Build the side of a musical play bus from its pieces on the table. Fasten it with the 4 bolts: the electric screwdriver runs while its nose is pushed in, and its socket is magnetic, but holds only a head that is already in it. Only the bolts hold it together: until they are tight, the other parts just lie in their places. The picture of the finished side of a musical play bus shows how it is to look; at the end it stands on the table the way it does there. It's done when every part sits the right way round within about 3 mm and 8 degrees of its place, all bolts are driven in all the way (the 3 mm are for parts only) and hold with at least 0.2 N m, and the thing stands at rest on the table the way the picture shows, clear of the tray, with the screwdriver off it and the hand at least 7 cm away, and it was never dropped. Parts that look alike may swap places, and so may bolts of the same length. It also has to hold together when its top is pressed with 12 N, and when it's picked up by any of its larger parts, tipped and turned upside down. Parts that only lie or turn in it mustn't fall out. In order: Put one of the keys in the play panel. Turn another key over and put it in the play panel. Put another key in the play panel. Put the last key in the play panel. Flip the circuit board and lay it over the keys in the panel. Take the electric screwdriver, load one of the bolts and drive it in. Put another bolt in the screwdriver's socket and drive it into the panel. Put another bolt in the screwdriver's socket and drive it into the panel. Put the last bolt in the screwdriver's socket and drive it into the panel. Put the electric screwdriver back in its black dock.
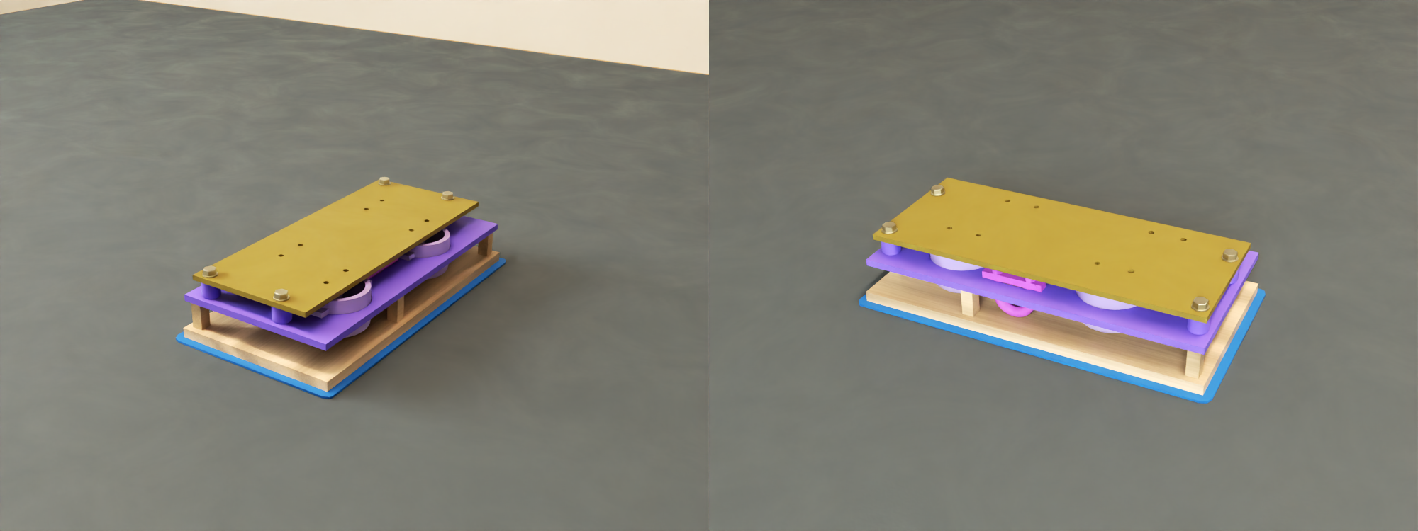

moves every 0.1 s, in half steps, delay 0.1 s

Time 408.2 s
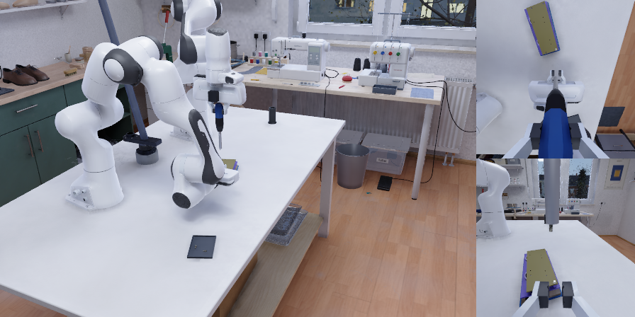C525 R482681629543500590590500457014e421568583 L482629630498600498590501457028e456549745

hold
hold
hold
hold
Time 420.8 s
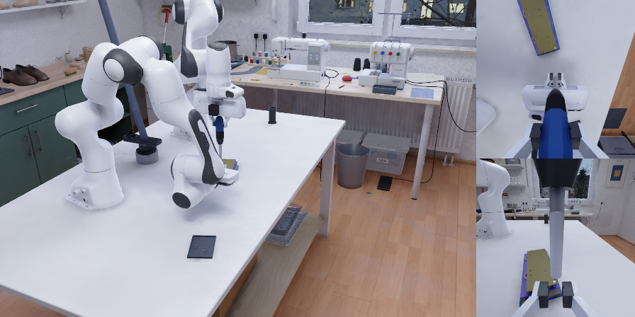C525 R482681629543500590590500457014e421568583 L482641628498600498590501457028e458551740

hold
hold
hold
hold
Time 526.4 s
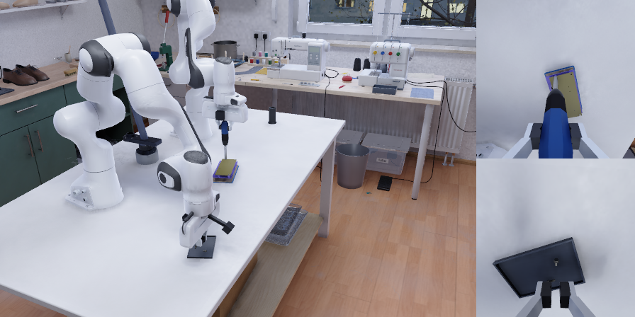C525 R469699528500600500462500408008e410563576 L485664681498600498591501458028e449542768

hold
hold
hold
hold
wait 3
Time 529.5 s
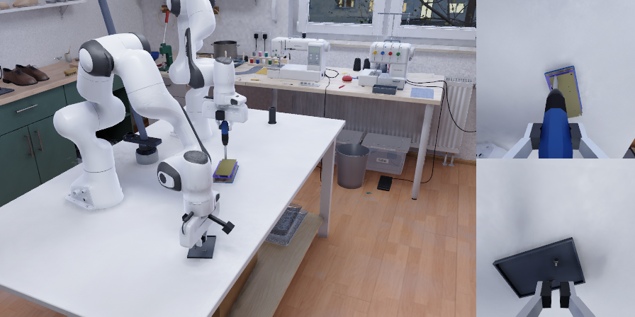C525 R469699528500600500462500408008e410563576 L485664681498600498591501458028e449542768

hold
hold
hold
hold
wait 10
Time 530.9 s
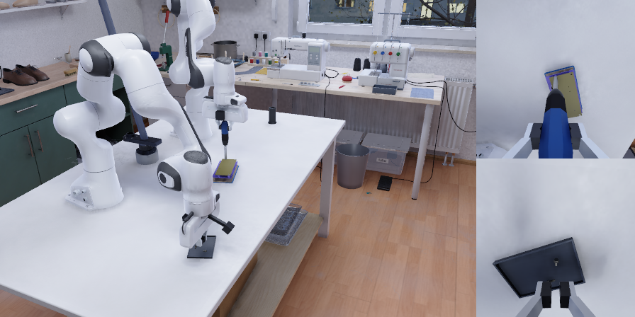C525 R469699528500600500462500408008e410563576 L485664681498600498591501458028e449542768

hold
hold
hold
hold
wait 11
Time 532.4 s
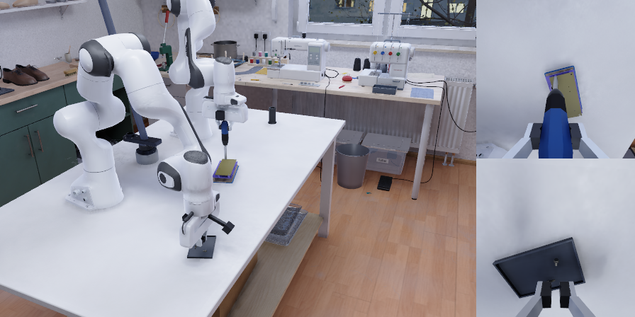C525 R469699528500600500462500408008e410563576 L485664681498600498591501458028e449542768

hold
hold
hold
hold
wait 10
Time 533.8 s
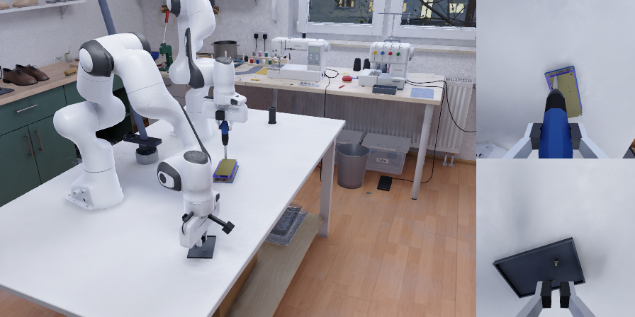C525 R469699528500600500462500408008e410563576 L485664681498600498591501458028e449542768

R500506500 L500504500
R497512499500502500500 L500502500
R497522499 L503502494505500502500
R498528501500504500500 L508500486510500506500
R500526500 L512502480515500510500
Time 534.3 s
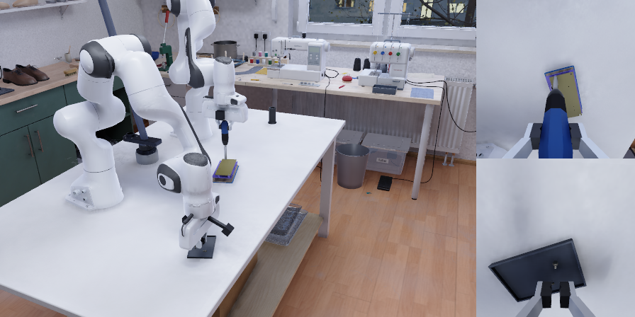C525 R469701527500600500461500408008e410564575 L485664680497600499591502458028e449542767

R502514499 L512504477517500511500
R500508500e497506490 L513506474520500512500
R500506500 L515506473519500514500
R498506501 L515508473519500514500
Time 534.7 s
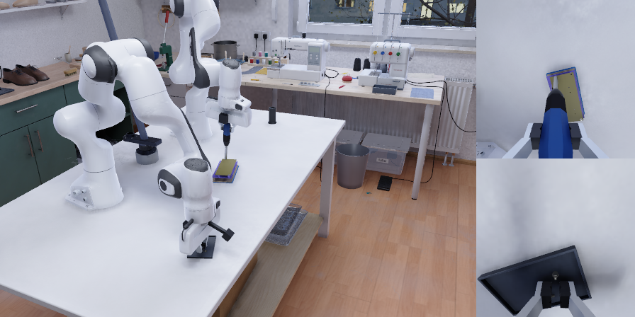C525 R469705527500600500459500409008e412566573 L487664675490599513590515459028e454544758

R500506500 L514510476518500513500
L514510476518500513500
L514512476518500513500
R500500500 L512510477516498512500e519526451
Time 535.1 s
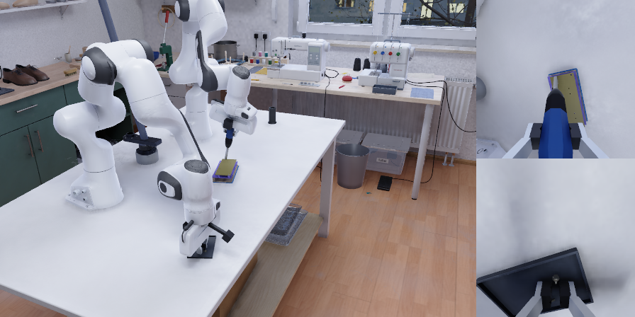C525 R469706528500600500459500409008e412567572 L491665670481594528588529462028e461549746

L510506481511498508500
L506496485
L504486491497500499500
L503482496495500498500
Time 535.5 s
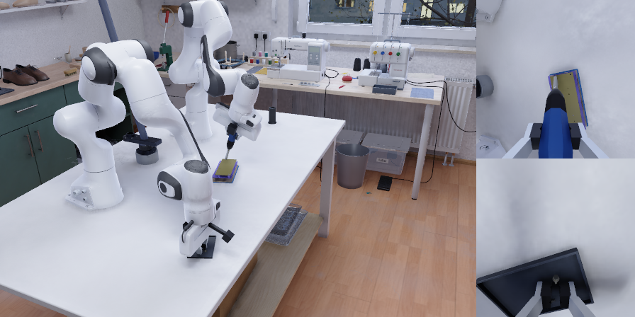C525 R469706528500600500460500409008e412567572 L493667666475590537586538465028e464553738

L502484499496500497500
L499488498
R500500500
hold
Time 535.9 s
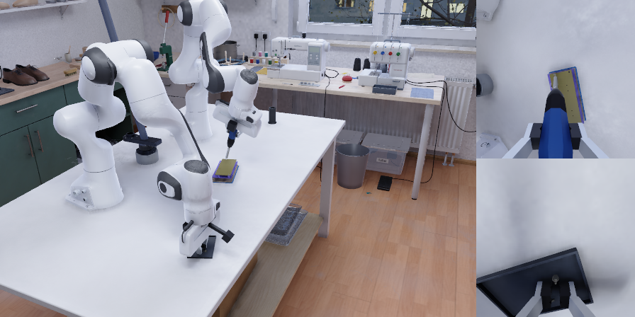C525 R469706527500600500459500409008e412567572 L493664666477591534586535464028e463552741

hold
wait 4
R500500500500500500497
hold
hold
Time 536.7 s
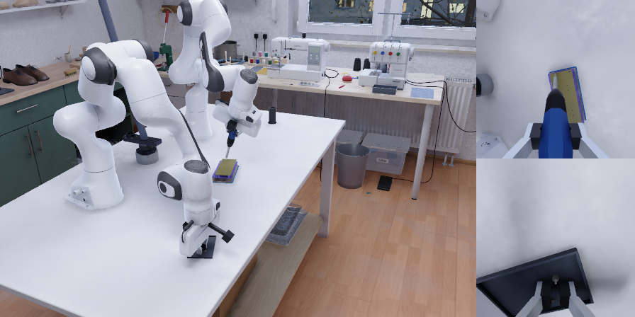C525 R469706527500600500459500409003e412567572 L493663666477591534586536464028e463552741

hold
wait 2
R500500500500500500496
R500502500
hold
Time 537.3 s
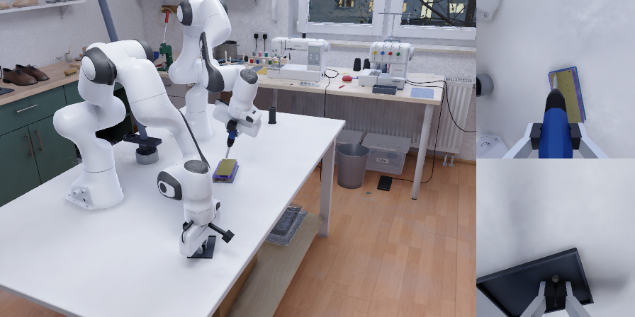C525 R469706527500600500460500409001e412567572 L493663666477591534586536464028e463552741

R500502500500500500509
hold
hold
R500504500
hold
hold
R500504500500500500509
R500504500500500500509
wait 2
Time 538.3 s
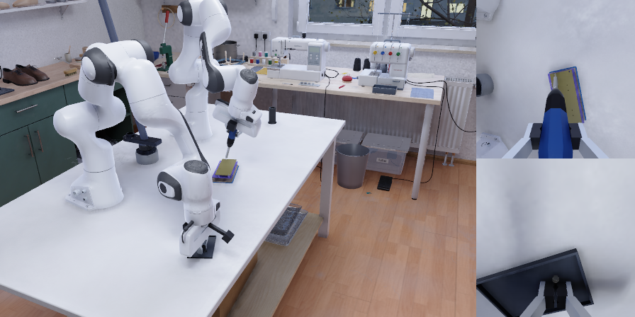C525 R469706527500600500460500409002e412567572 L493663666477591534586536464028e463552741

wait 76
R500502500 L501498502497500499500
R498498501 L497494506494500497500
R499492503 L493486513490500494500
R501484502502502499500 L487476521483500489500
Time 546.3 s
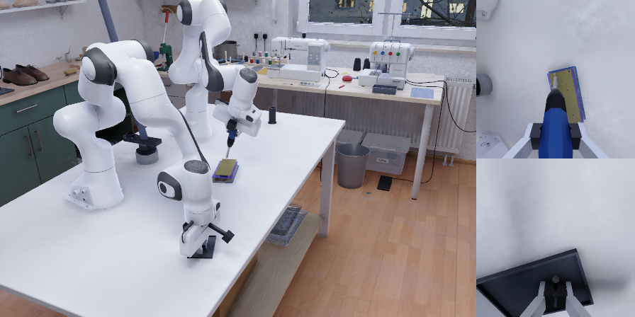C525 R469706528500600500459500409002e412567572 L493663666478592532587534464028e462551742

R503476505503506501500 L483468528476500486500
R504470511505516502500 L479456528470500482500
R511468519507524501500 L476446523467500482500
R513470527512536500500 L477440504470500482500
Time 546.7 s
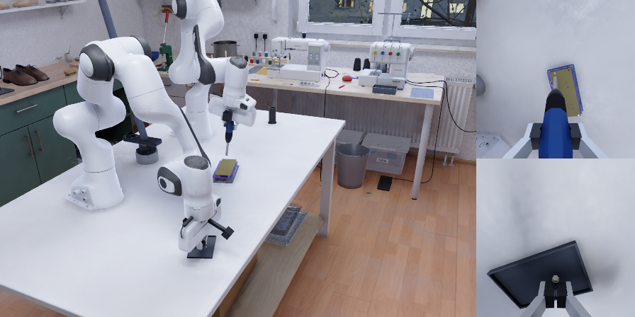C525 R469702529500600502454502411002e410564574 L489657671487598517590519460028e455545757

R515474535516548500500 L481440483477502488500
R517478543519558501500 L487444457486502492500
R522480547521562500500 L490450437494500497500
R521482550522564502500 L492456420
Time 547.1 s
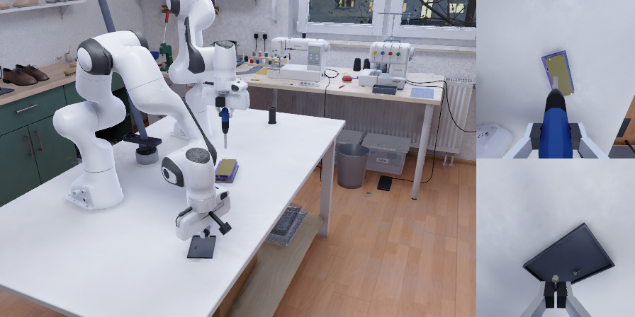C525 R472696536502599512427510432002e408561577 L486645668498600499590502457028e448542769

R520482548523564504500 L494460410
R517484548523562505500 L494466407
R517484548524558507500 L493474408
R517484548524558510500 L491482409497500499500
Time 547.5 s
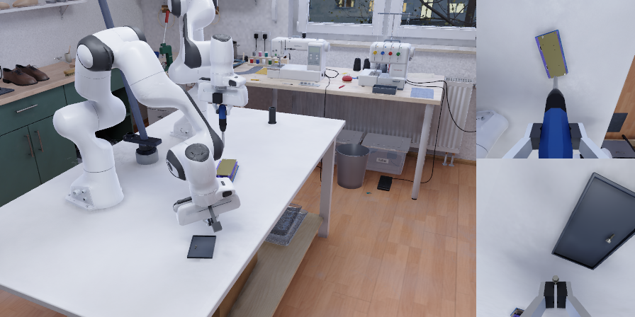C525 R476692546508596525404515476002e407559580 L484637650498600499590502457028e452544759

R516486550526560513500 L489490415
R515486551529560516500 L490502428
R514486550530560518500 L492512445
R514486550530558518500 L496516463
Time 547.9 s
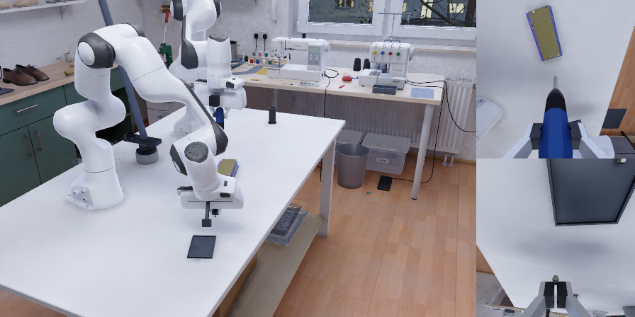C525 R480689557514591538403505522002e406557583 L482635633498600498590501457028e456548745

R512488551531558519500 L499516478
R512490551530556522500 L500512491
R509490550532554525500 L499510498
R508490551533552527500
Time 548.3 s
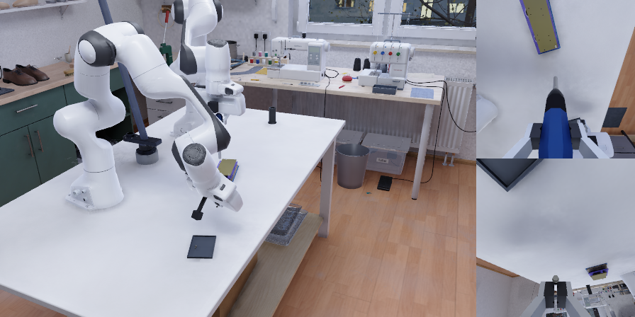C525 R482687567520584550422483561002e406556585 L481638627498600498590501457028e457551740

R506490547534552529500
R505490550535550531500
R504490548537550530500
R504492548538548532500 L500500500
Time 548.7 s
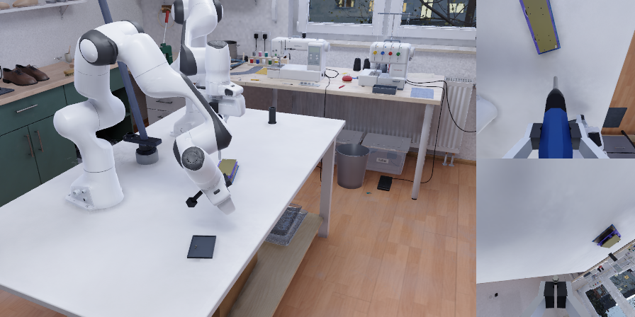C525 R484685578524575561458451576002e406556586 L481639627498600498590501457028e457551740

R504492548537546534500
R502492549538544536500
R502492549537542539500
R499494548540538539500
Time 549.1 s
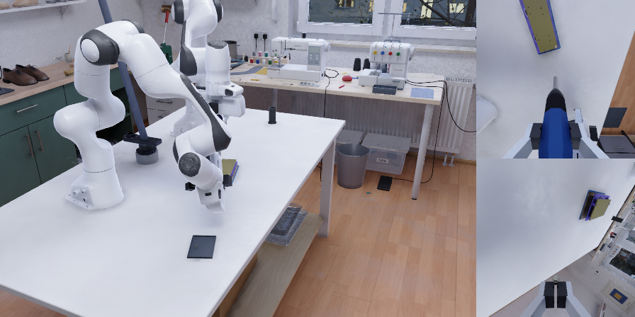C525 R485683588530564571500426567002e406556587 L481639627498600498590501457028e457551740

R498496549541536541500
R497496548541536541500
R498496547541534541500
R497496545539530542500
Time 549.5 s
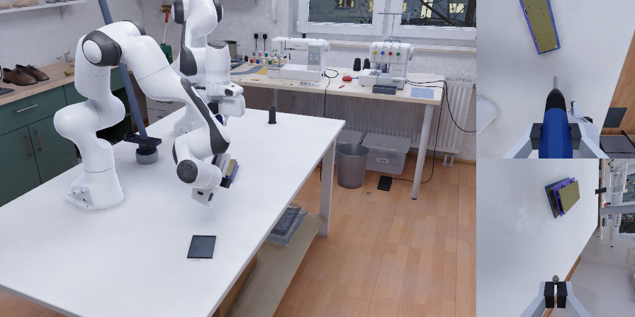C525 R484682599533552579540417537002e408556587 L481639627498600498590501457028e457551740

R495498544539528542500
R494498542540526544500
R492500543543524545500
R492500543544520546500
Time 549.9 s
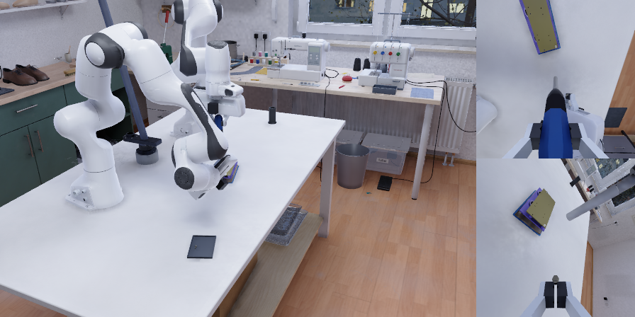C525 R484681608537539585571429502002e409558586 L481639627498600498590501457028e457551740

R490500544545518548500
R490500544543518549500
R492502543542516547500
R495502541538514540500
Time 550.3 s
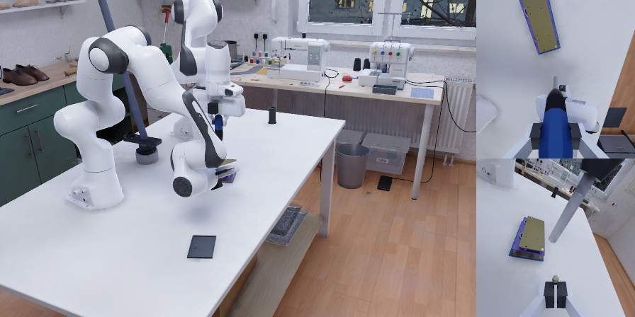C525 R482681617538524589589463472002e412561584 L481639627498600498590501457028e457551740

R499502539532512533500
R500502532523510524500
R501504527514506517500
R503502517507502508500
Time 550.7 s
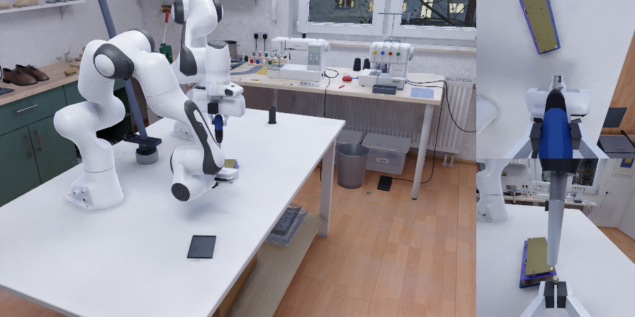C525 R481681626542513590591495459002e415564582 L481639627498600498590501457028e457551740

R504500511
R502500503500500500500
hold
hold
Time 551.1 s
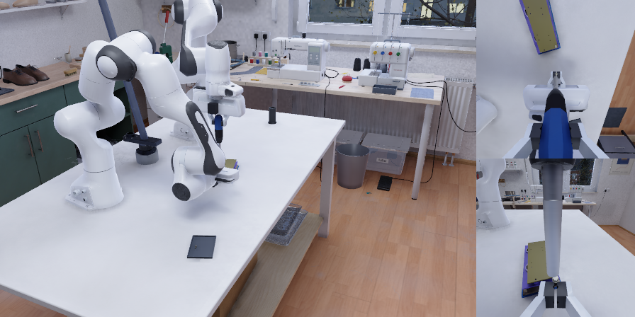C525 R482682628542512590591500458002e416564582 L481639627498600498590501457028e457551740

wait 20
L504506503
L505514504
L505516504
L504514503
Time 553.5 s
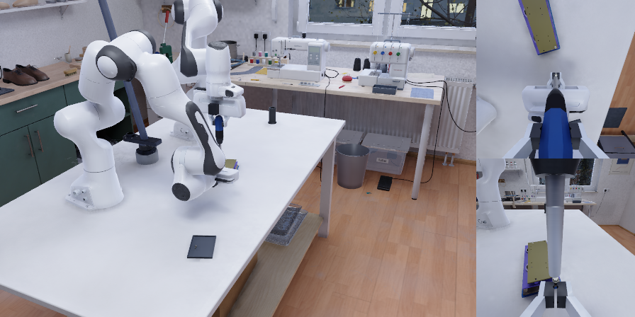C525 R482682628542512590591500458002e416564582 L482641627498600498590501457028e458551740

L504510503
L501508502
L500504500
L500506500
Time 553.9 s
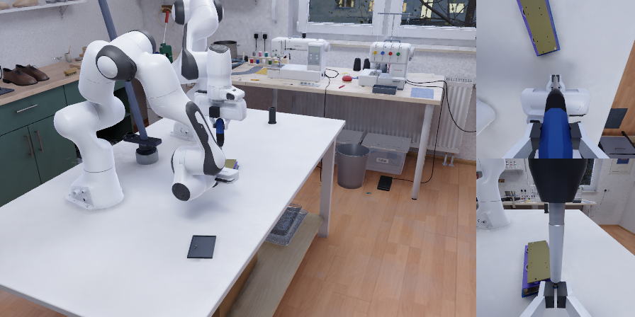C525 R482682628542512590591500458002e416564582 L482643628498600498590501457028e458551739

L500506500
L500508500
L500508500
L500508500
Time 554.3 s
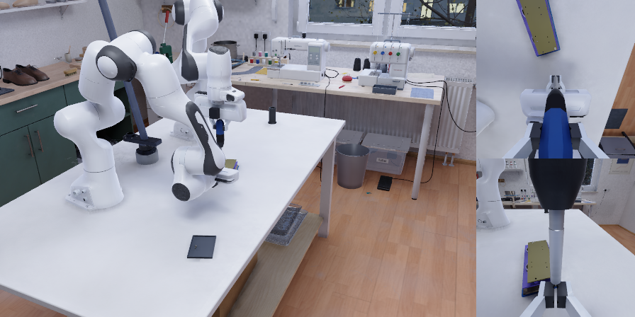C525 R482682628542512590591500458002e416564582 L482644628498600498590501457028e458552739

hold
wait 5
L500502500
L500500500
L500498500
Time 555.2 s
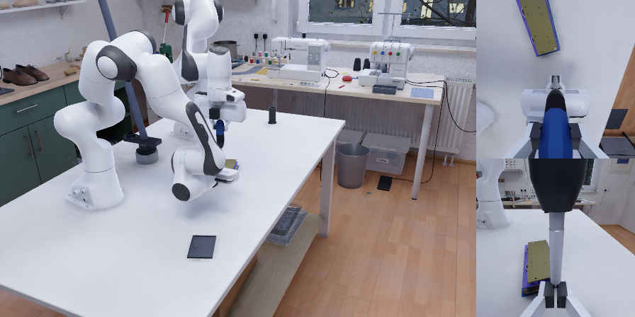C525 R482682628542512590591500458002e416564582 L482644628498600498590501457028e458552739

L500498500
L500498500
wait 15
R500500500500500500517
hold
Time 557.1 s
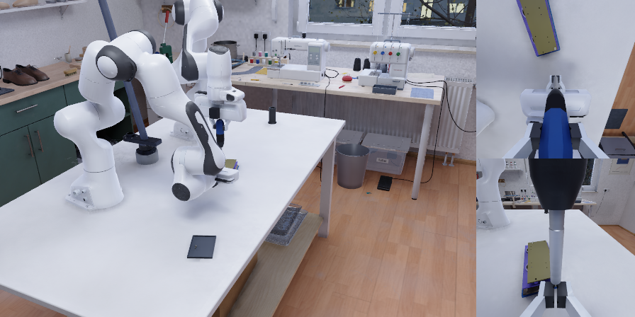C525 R482682628542512590591500458002e416564582 L482644628498600498590501457028e458552739

hold
hold
L500498504
L503496510
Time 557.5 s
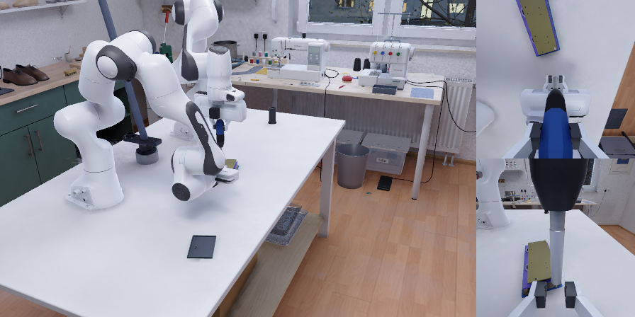C525 R482682628542512590591500458019e416564582 L482644628498600498590501457028e458552739

L509496520
L514498538
L518502554
L518508565
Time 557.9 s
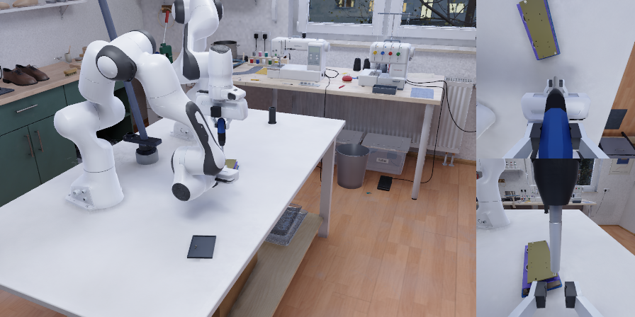C525 R482682628542512590591500458019e416564582 L484644632498600498590501457028e457550742

L519516576
L520520582
L521522587
L522524589
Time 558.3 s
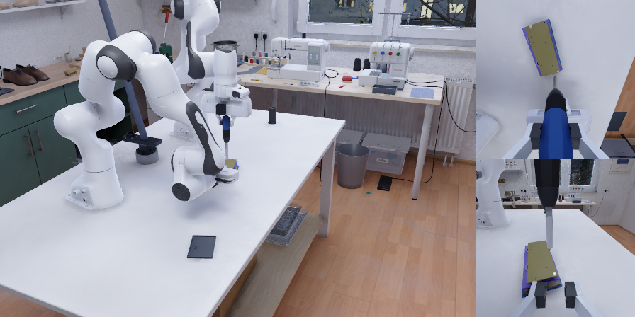C525 R482682628542512590591500458019e416564582 L488647648498600497590501457028e455546752

L520524590
L517524589
L516522583
L514522570
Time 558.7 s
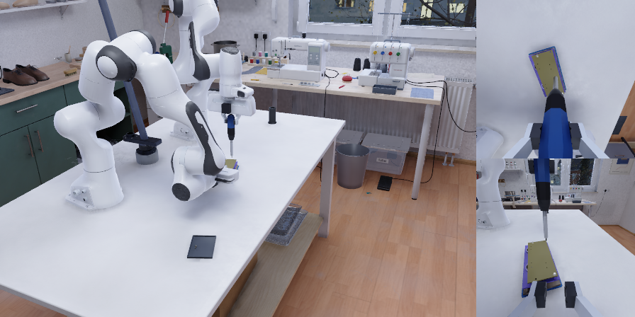C525 R482682628542512590591500458019e416564582 L492652666498600497590500457028e452543763

L510522551
L507524533
L503520519
L501514506
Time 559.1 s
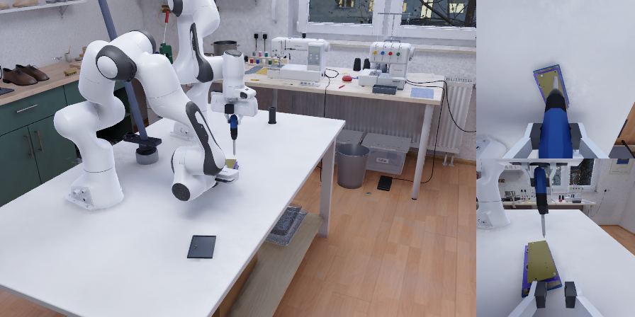C525 R482682628542512590591500458019e416564582 L495657678498600497591501457028e450542768

L500506500
hold
hold
hold
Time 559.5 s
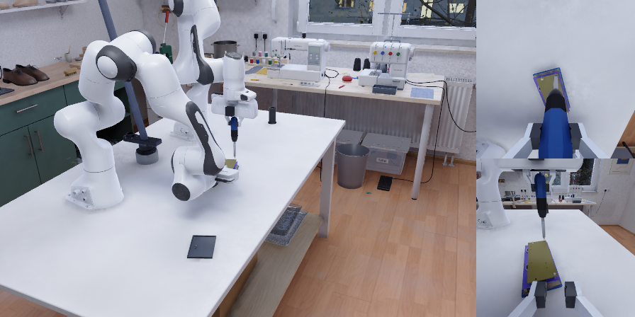C525 R482682628542512590591500458019e416564582 L495659679498600498591501457028e451542767

hold
hold
hold
hold
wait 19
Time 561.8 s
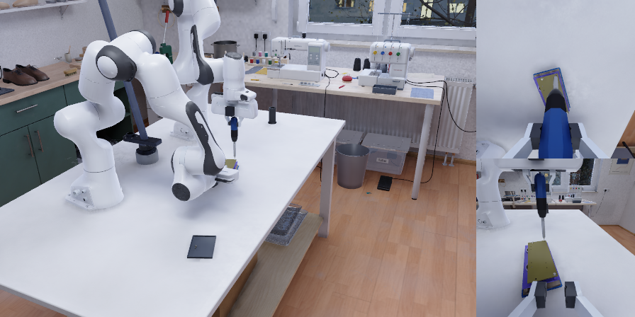C525 R482682628542512590591500458019e416564582 L495659679498600498591501457028e451542767

hold
hold
hold
hold
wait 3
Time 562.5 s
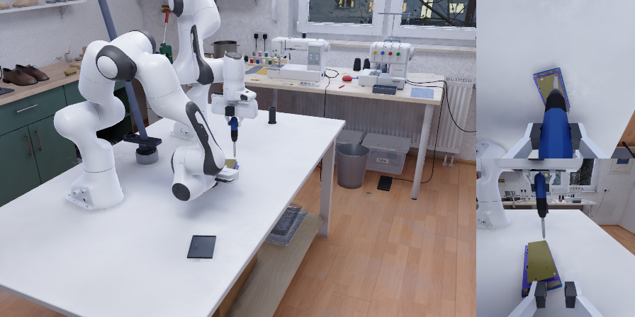C525 R482682628542512590591500458019e416564582 L495659679498600498591501457028e451542767

hold
hold
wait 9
L500500500
L502504499
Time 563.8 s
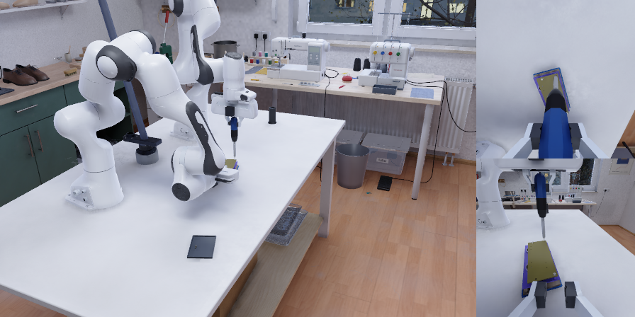C525 R482682628542512590591500458019e416564582 L495659679498600498591501457028e451542767

L503506501
L501506502
L500504500
L500504500
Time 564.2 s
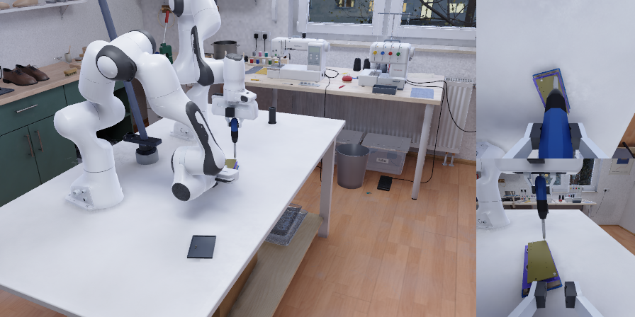C525 R482682628542512590591500458019e416564582 L495661679498600498591501458028e451543766

L500504500
L500504500
L500506500
L500504500
